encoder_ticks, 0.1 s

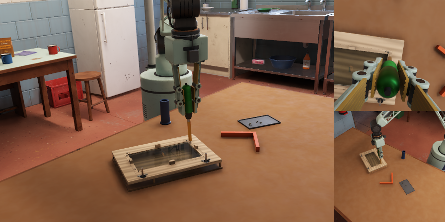R joints 104 35 96 0 51 -17, -152 -754 170, 1 5 -100, 100 6 2, 31. Torso joints 5. Base. Camera -535 -1809 574, 26 90 -35, 95 -30 -5
3228,2442,3145,2049,2632,1853,31,5,0,0,2048

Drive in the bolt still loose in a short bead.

3229,2444,3147,2045,2625,1856,20,5,0,0,2048
